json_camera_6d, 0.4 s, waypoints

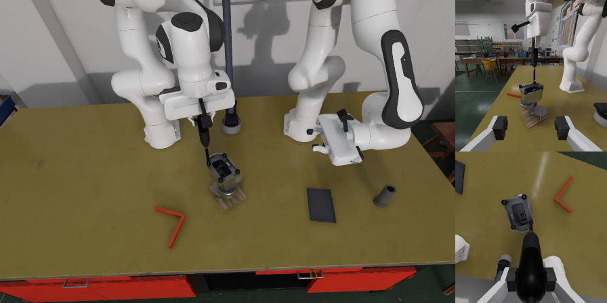R -77 -95 737, 4 68 74, -96 23 -16, 32. L 274 -40 781, -100 5 2, -2 -74 67, 58. Camera 884, -4 -67 -74
{"right": {"position": [-0.077, -0.095, 0.737], "rotation": [0.283, 0.698, -0.658, -0.958, 0.234, -0.164], "gripper": 0.032}, "left": {"position": [0.274, -0.040, 0.781], "rotation": [-0.045, -0.672, -0.739, -0.024, -0.739, 0.673], "gripper": 0.058}}

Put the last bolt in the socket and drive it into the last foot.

{"right": {"position": [-0.077, -0.094, 0.740], "rotation": [0.283, 0.697, -0.659, -0.958, 0.235, -0.163], "gripper": 0.000}, "left": {"position": [0.274, -0.040, 0.781], "rotation": [-0.045, -0.672, -0.739, -0.024, -0.739, 0.673], "gripper": 0.058}}
